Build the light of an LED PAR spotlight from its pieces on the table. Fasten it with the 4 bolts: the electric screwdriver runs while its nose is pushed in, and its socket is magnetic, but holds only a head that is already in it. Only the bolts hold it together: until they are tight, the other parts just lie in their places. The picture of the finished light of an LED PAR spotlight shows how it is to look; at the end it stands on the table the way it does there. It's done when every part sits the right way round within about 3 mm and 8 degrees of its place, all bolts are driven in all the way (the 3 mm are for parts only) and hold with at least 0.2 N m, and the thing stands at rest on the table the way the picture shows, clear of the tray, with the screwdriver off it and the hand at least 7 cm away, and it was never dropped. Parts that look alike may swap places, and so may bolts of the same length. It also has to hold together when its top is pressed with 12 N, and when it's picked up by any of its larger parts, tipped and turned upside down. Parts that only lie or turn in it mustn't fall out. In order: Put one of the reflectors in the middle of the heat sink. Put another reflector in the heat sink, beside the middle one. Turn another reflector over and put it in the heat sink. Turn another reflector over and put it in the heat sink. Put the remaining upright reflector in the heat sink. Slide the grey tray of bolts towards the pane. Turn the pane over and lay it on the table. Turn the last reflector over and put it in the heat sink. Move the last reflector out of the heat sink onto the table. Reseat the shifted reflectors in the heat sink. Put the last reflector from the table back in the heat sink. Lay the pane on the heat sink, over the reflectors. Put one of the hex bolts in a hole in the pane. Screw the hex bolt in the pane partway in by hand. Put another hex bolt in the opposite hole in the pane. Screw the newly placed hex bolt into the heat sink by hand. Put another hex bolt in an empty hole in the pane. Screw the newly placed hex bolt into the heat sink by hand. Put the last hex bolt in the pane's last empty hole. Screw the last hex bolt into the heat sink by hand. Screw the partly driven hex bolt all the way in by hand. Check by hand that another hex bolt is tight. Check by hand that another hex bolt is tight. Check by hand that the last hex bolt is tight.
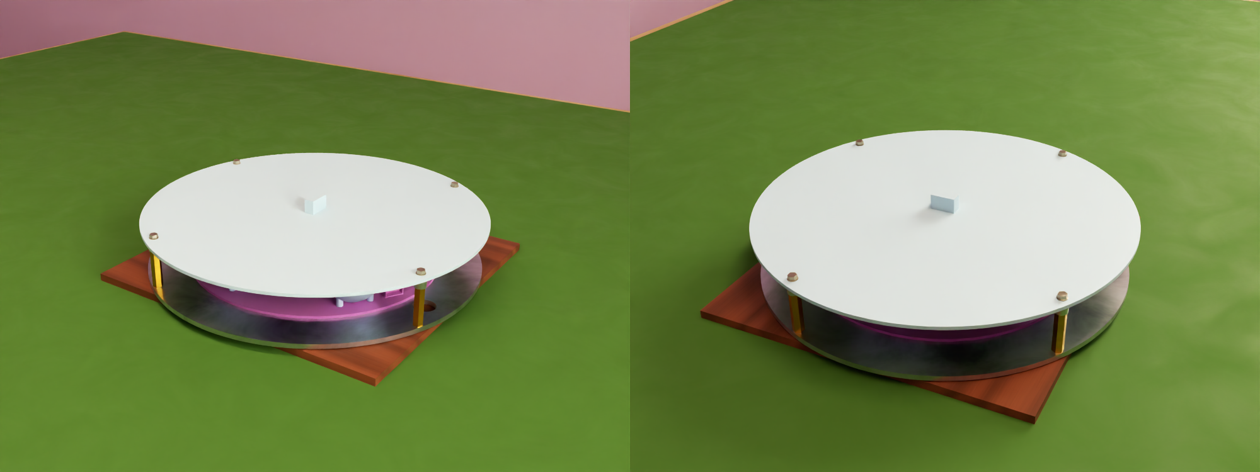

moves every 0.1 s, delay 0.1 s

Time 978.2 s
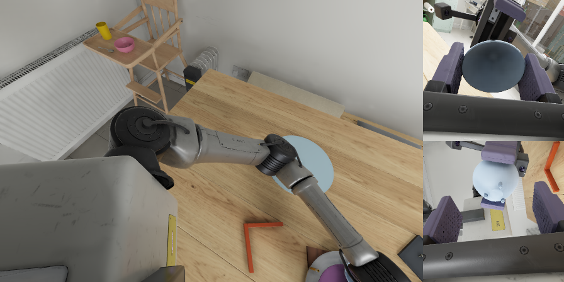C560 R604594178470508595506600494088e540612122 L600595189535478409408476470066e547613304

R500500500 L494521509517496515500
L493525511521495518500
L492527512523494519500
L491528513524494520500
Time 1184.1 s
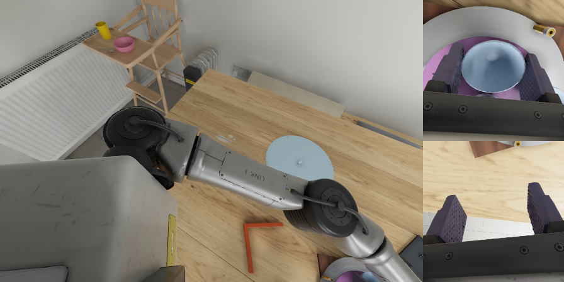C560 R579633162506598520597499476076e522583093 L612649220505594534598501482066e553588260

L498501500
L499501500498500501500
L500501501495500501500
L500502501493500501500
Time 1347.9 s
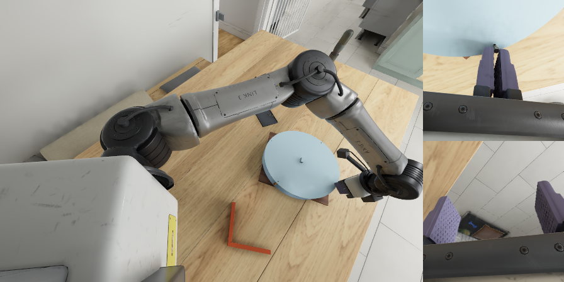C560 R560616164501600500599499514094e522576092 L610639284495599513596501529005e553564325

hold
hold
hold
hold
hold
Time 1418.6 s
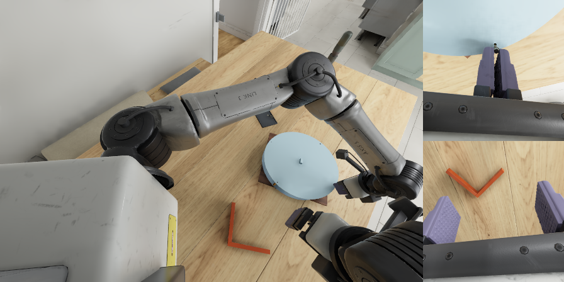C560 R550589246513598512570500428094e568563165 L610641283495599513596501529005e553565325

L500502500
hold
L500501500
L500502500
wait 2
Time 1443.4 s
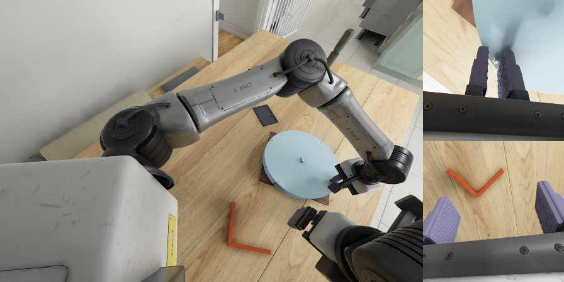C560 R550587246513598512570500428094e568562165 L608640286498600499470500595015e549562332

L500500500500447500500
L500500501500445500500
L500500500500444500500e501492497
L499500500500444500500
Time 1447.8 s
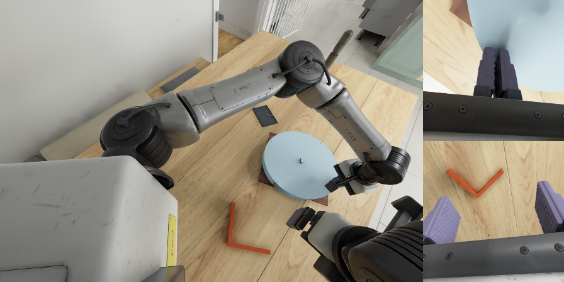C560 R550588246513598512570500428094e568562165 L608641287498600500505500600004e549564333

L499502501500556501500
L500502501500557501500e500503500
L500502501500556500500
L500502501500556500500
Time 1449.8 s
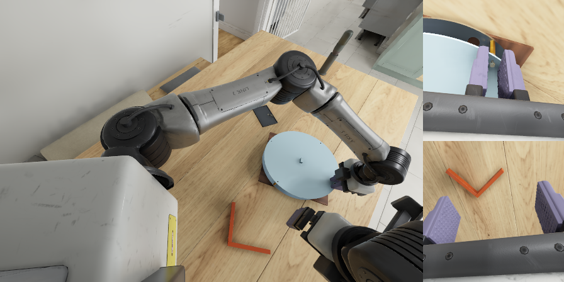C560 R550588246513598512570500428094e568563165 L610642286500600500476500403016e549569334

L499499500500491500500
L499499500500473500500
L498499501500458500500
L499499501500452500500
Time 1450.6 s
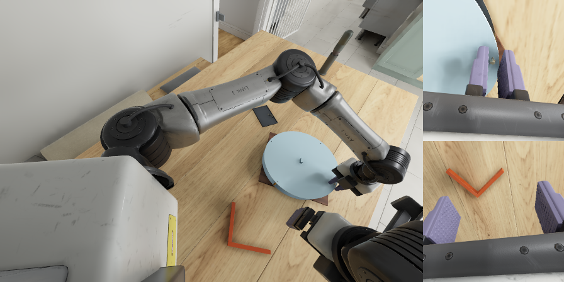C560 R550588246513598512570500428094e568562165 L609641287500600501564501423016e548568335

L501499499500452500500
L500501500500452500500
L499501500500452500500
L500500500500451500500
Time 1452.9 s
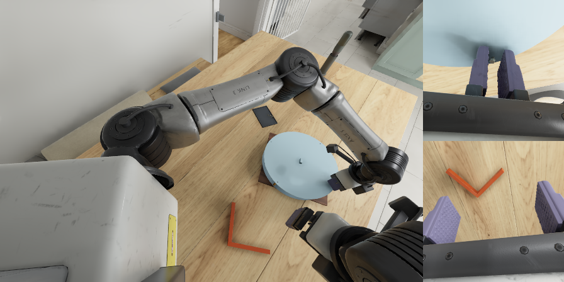C560 R550589246513598512570500428094e568563165 L609642287499600501596501528016e549567334

L500500500500477500500
L500500500500462500500
L500500500500452500500
L500500500500448500500
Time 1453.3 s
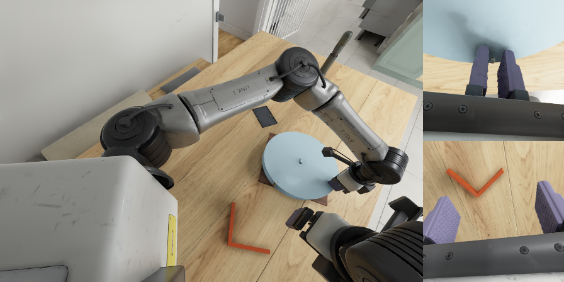C560 R550589246513598512570500428094e568563165 L608642287499600501578501563016e549567334

L500500500500447500500e501495498
L500500500500448500500
L500499500500448500500
L500500500500448500500
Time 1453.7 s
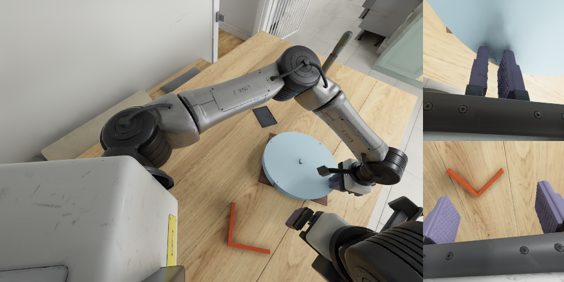C560 R550589246513598512570500428094e568563165 L608642287498600500514500599016e549566333

L500500500500447500500
L500500500500447500500e501495497
L500500500500448500500
L500499500500448501500
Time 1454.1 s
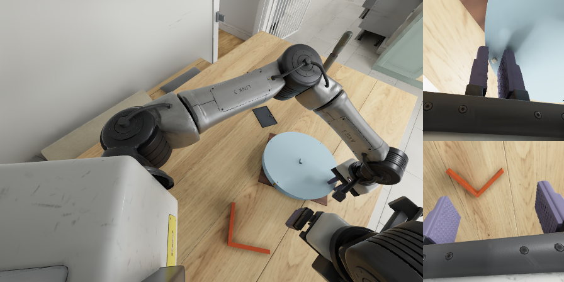C560 R550588246513598512570500428094e568562165 L608640286499600499442500581016e549562333

L500498500500447500500
L501500501500447500500
L500501500500448500500
L500501499500448500500
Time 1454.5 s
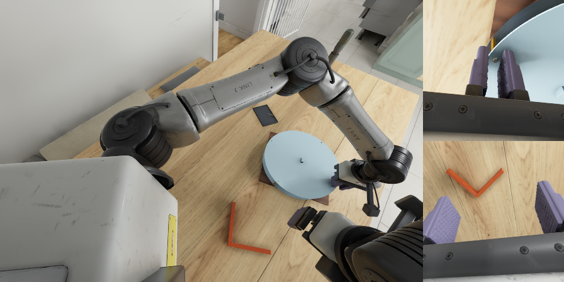C560 R550587246513598512570500428094e568562165 L608640286500600499402500520016e549561332

L500500499500459500500e502494497
L500500500500479500500
L500500501500494500500
hold
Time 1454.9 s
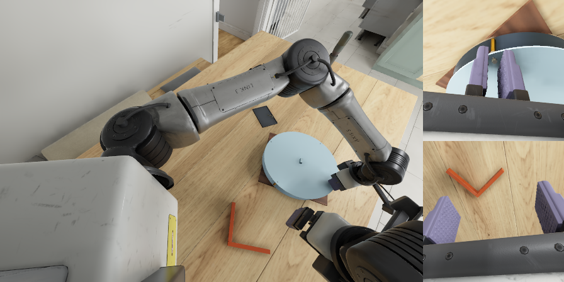C560 R550590246513598512570500428094e568564165 L609643286500600499404500473016e550562331

hold
hold
hold
hold
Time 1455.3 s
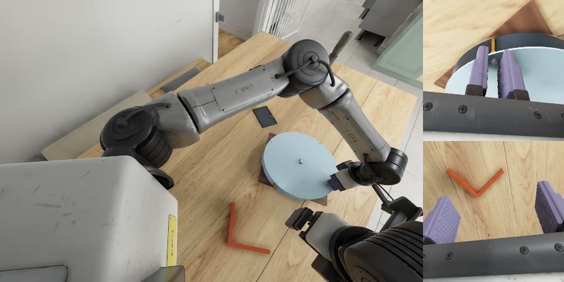C560 R550590246513598512570500428094e568563165 L609642286500600499404500473016e550561331

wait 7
L500500500500500500484
hold
hold
hold
hold
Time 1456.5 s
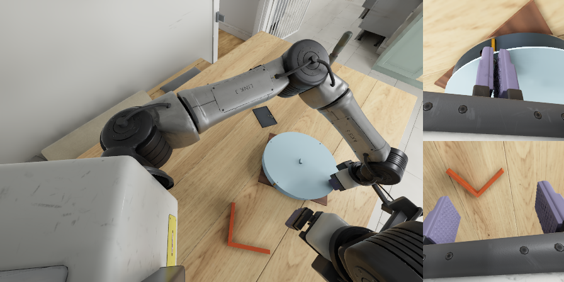C560 R550590246513598512570500428094e568563165 L609642286500600499404500473005e550561331

hold
hold
L500500500500514500500
L500501499500535500500
L500502499500551500500
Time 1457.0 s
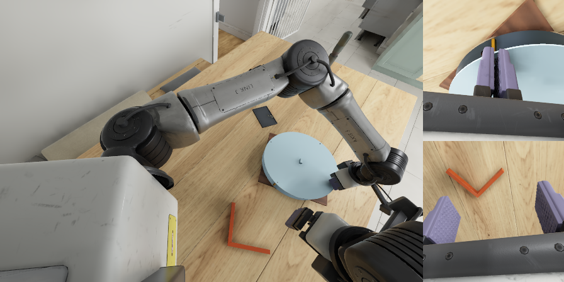C560 R550590246513598512570500428094e568563165 L608642286500600499400500496005e550562332

L500502499500555500500
L500502499500556500500
L500502500500556500500
L500501500500557500500e500503501
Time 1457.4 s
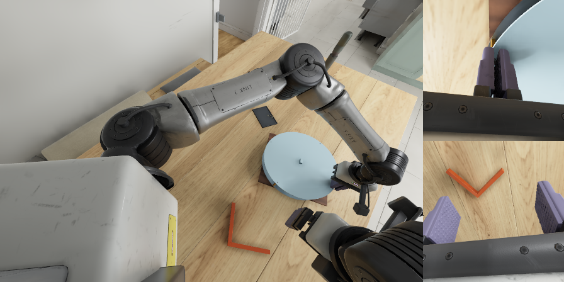C560 R550590246513598512570500428094e568563165 L608642286499600499427499568005e549565333

L500501500500557500500
L500501500500556500500
L500501500499556500500
L501501500499557500500
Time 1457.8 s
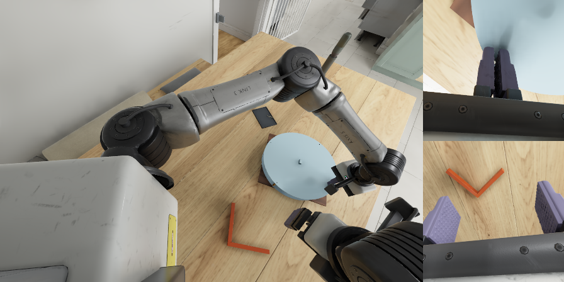C560 R550591246513598512570500428094e568564165 L608644287498600500499500600005e549567333

L501501499500556500500
L501501499500556499500
L501501500500556499500
L501501500499556500500e500501500
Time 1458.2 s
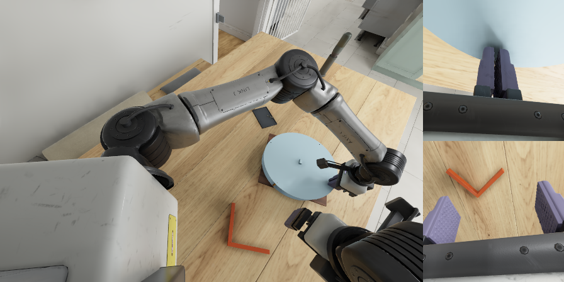C560 R550591246513598512570500428094e568564165 L608643287498600501571500570005e549569334

Re500502501 L501501499500556500500
L501501499500556500500
L501501499500557500500
L501501499499557500500
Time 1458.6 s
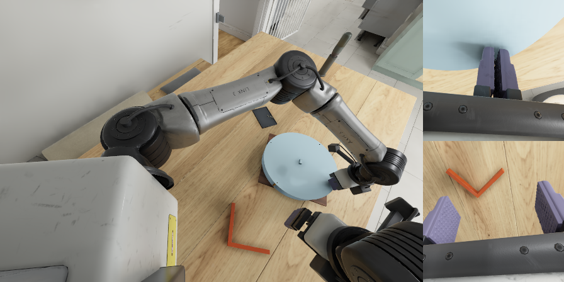C560 R550590246513598512570500428094e568564165 L609643287499600502600501497004e549570334

L501501499499556500500e500501501
L501501499499556499500
L501501499500556499500
L500501499500556499500
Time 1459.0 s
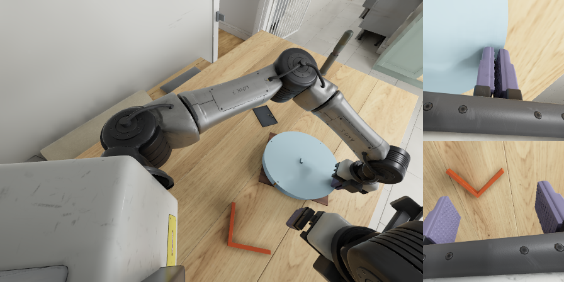C560 R550588246513598512570500428094e568563165 L609641287500600501567501426004e548569335

L500501499500556500500
L500501499500557500500e501500499
L500501499500557500514
L500501499500543500511
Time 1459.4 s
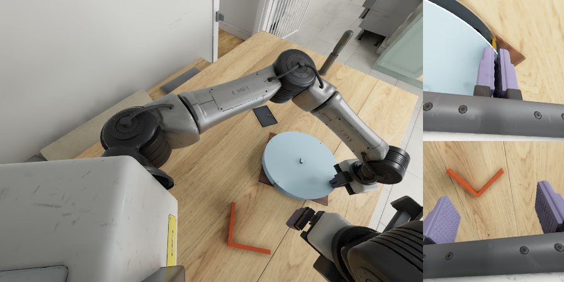C560 R550588246513598512570500428094e568563165 L609641286501600500493500400005e548569335

L500501499500521500500
hold
hold
hold
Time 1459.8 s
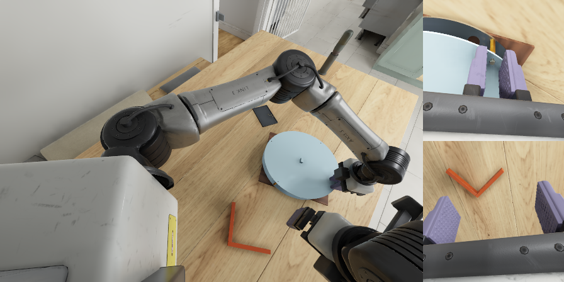C560 R550588246513598512570500428094e568563165 L609641286501600500475500403016e548569335

hold
L500500500500488500500
L500499500500469500500
L500499500500456500500
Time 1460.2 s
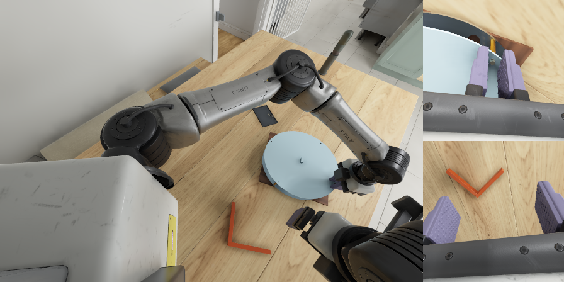C560 R550588246513598512570500428094e568563165 L609641286501600500494500400016e548569335

L500499500500451500500
L500500500500451500500e501496499
L500500500500451500500
L501499500500451500500
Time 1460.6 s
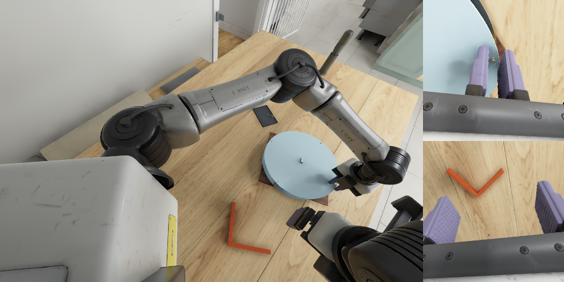C560 R550588246513598512570500428094e568563165 L609641287501600501560501420016e548568334

L500500500500451500500
L500500500500452500500
L500500500500452500500
L500500500500451500500e501496498
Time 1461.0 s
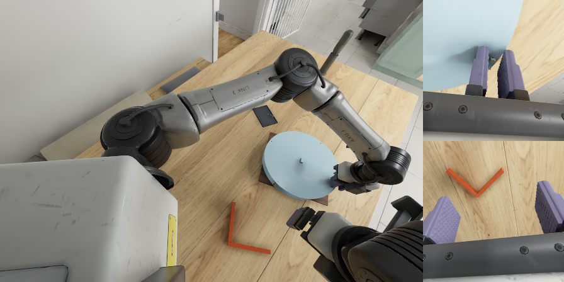C560 R550588246513598512570500428094e568563165 L609641287499600502597501477016e549568334

L500500500500451500500
L500500500500464500500
L500501500500483500500
hold
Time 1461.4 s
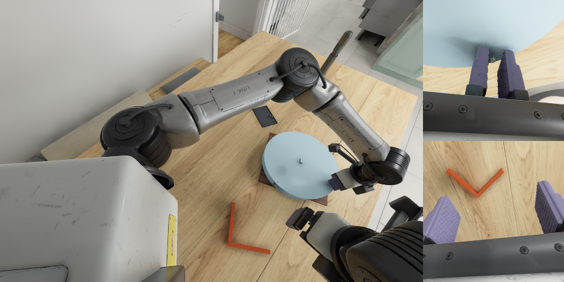C560 R550589246513598512570500428094e568563165 L609642287499600502596501526016e549568334

hold
L500500500500500500500
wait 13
L500500500500498500500
L500500500500493500500
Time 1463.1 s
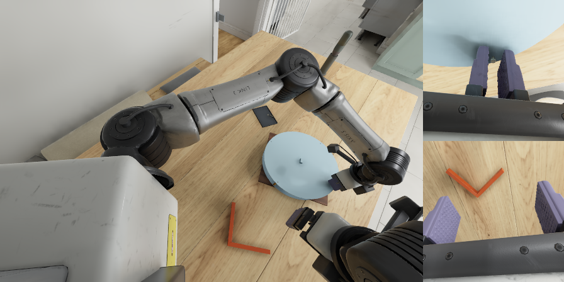C560 R550589246513598512570500428094e568563165 L609642287499600502596501528016e549568334

L500499500500484500500
L500499500500468500500
L500500500500454500500
L499500500500449500500e500495499
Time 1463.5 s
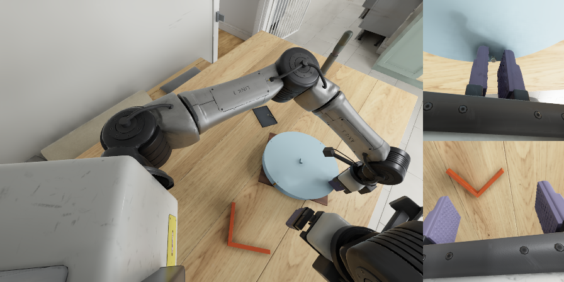C560 R550589246513598512570500428094e568563165 L609642287498600501577501564016e549567334

Re500497500 L499500500500447500500
L500499500500447500500
L501499500500447499500
L499502500500448500500
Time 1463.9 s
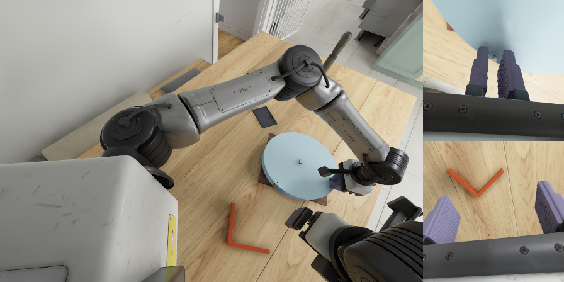C560 R550590246513598512570500428094e568564165 L608643287498600500511500599016e549566333

L499500500500448500500
L500499500500447500500
L501499500500447500500
L500500500500448500500
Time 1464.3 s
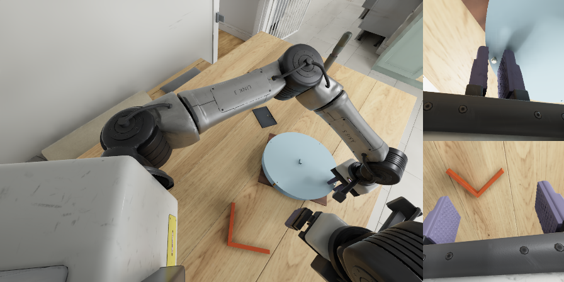C560 R550590246513598512570500428094e568564165 L608643286499600499441500580016e549565333

L500500500500447500500
L500500499500447500500
L500500500500448500500
L500500500500447500500e501494497
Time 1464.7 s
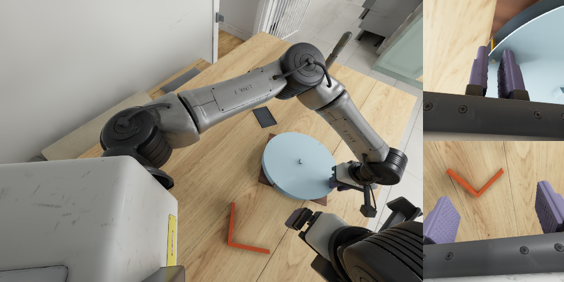C560 R550590246513598512570500428094e568564165 L608643286500600499402500518016e549564332

L500500500500452500500
L500500500500470500500
hold
hold
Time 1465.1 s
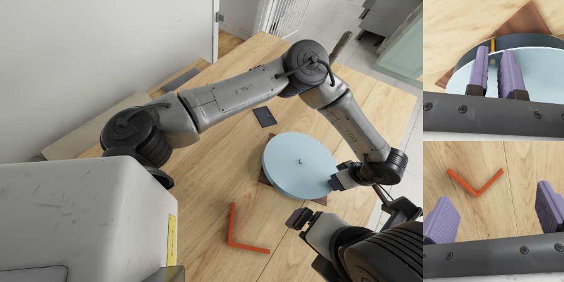C560 R550590246513598512570500428094e568564165 L609642286500600499404500473016e550562331

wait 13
L500500500500500500484
hold
hold
hold
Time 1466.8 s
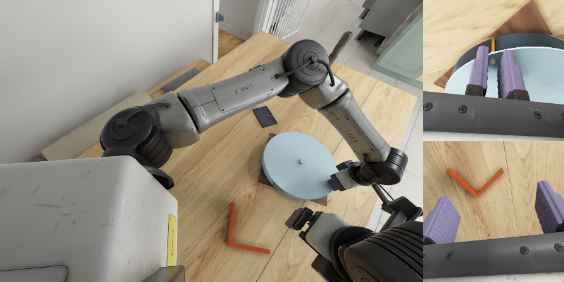C560 R550590246513598512570500428094e568564165 L609642286500600499404500473008e550562331

hold
hold
hold
L499501500500516500500
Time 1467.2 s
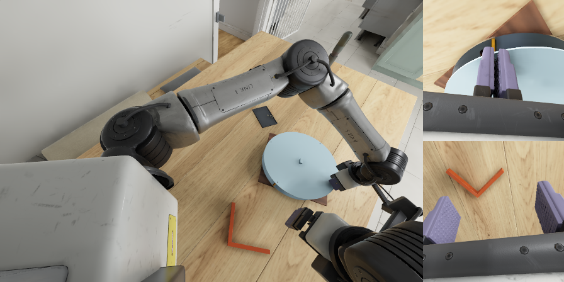C560 R550590246513598512570500428094e568564165 L609642286500600499404500473005e550562331

L499501499500538500500
L500502499500552500500
L500502500500555501500
L500502500500556500500
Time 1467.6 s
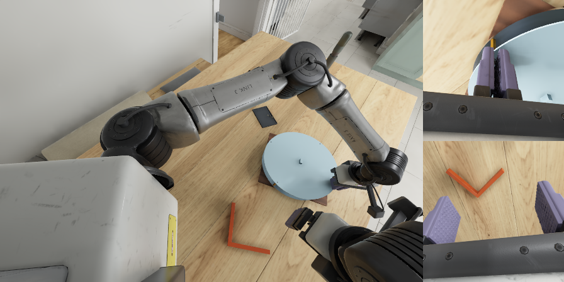C560 R550590246513598512570500428094e568564165 L608642286499600499407499536004e549564332

L500501499500556500500
L500502499500557500500e500502500
L500502500500556500500
L500502500500557500500
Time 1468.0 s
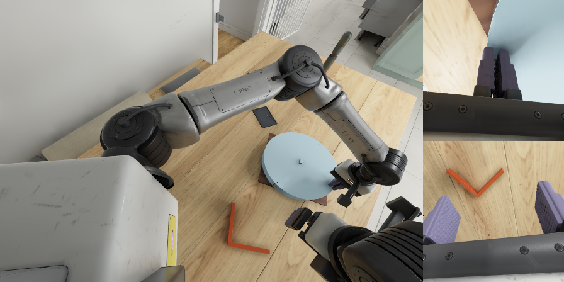C560 R550591246513598512570500428094e568564165 L608644286498600500461499592004e549566333

L500502500500556500500
L500502500499556500500
L500502500499556500500
L501502499499556500500
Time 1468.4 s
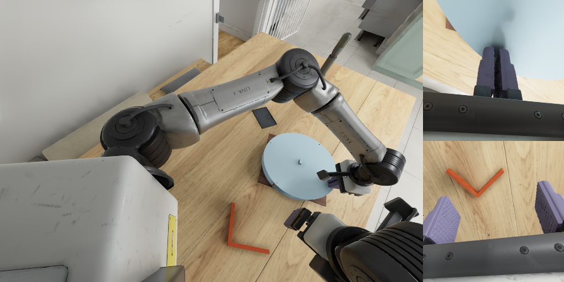C560 R550591246513598512570500428094e568565165 L608644287498600501540500592004e549568334

L501501499500556499500
L501502499500556499500
L501502499500557500500e500501500
L501502499499556500500
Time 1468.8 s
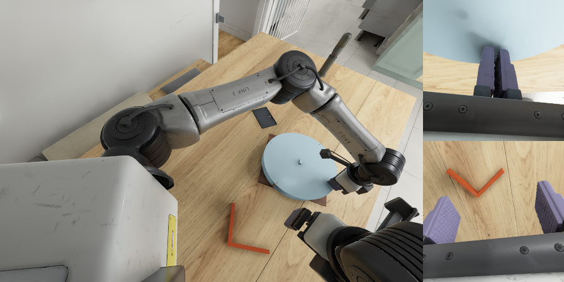C560 R550591246513598512570500428094e568564165 L608643287499600502594501535005e549569334

L500502499499556500500
L500501499500556500500
L500501499500557500500
L500501499500557500500
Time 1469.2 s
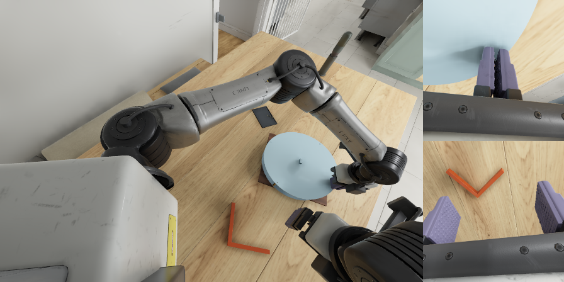C560 R550590246513598512570500428094e568564165 L609643287500600502590501457004e548570335

L500501499500557500500e500501499
L500501499500556501500
L500501499500556501500
L500501499500556500500
